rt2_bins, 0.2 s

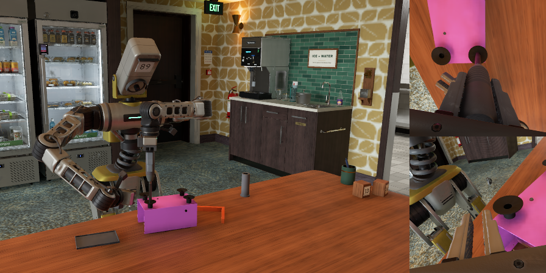R 344 -123 900, -68 70 -22, 73 68 -9, 14. L 437 -79 1021, 0 -2 -100, 91 -42 0, 32. Base. Camera 1692 -629 1411, -83 52 -20, 53 85 2

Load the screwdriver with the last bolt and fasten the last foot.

0 128 128 128 128 128 128 222 128 128 128 128 128 128 204 128 128 128
